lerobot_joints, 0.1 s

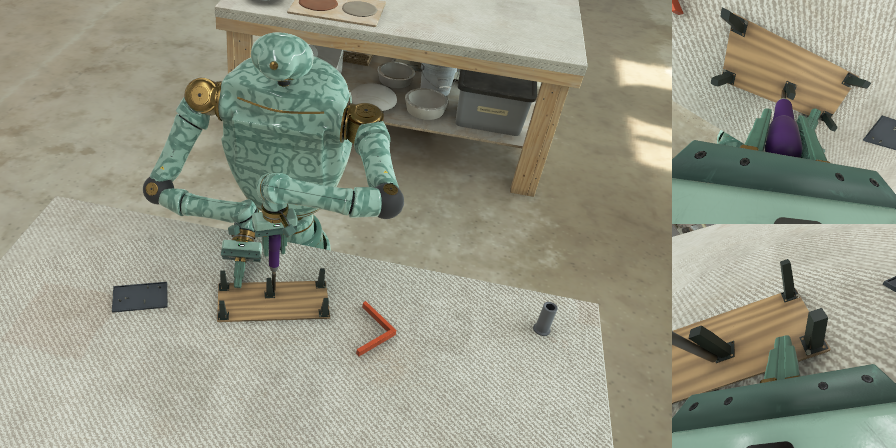R joints 46 24 -84 115 130 97 50, 472 -24 22, 84 14 -52, 17 -99 0, 0. L joints 93 26 -80 107 -137 122 66, 462 80 170, 1 0 -100, 47 -88 0, 35. Torso joints 257. Base. Camera 1794 445 1441, -76 -12 -65, -21 98 7
{"right_j1.pos": 45.9, "right_j2.pos": 23.7, "right_j3.pos": -84.2, "right_j4.pos": 115.1, "right_j5.pos": 130.0, "right_j6.pos": 97.0, "right_j7.pos": 50.1, "right_grip.pos": 0, "left_j1.pos": 93.4, "left_j2.pos": 26.3, "left_j3.pos": -80.2, "left_j4.pos": 106.9, "left_j5.pos": -137.2, "left_j6.pos": 121.6, "left_j7.pos": 65.7, "left_grip.pos": 32, "t1.pos": 256.8, "forward.pos": 0.0, "left.pos": 0.0, "turn_left.pos": 0.0}

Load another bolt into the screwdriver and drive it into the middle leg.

{"right_j1.pos": 45.9, "right_j2.pos": 23.8, "right_j3.pos": -84.2, "right_j4.pos": 114.6, "right_j5.pos": 131.0, "right_j6.pos": 96.7, "right_j7.pos": 50.2, "right_grip.pos": 0, "left_j1.pos": 93.5, "left_j2.pos": 26.3, "left_j3.pos": -80.2, "left_j4.pos": 106.8, "left_j5.pos": -137.1, "left_j6.pos": 121.6, "left_j7.pos": 65.6, "left_grip.pos": 23, "t1.pos": 256.5, "forward.pos": 0.0, "left.pos": 0.0, "turn_left.pos": 0.0}
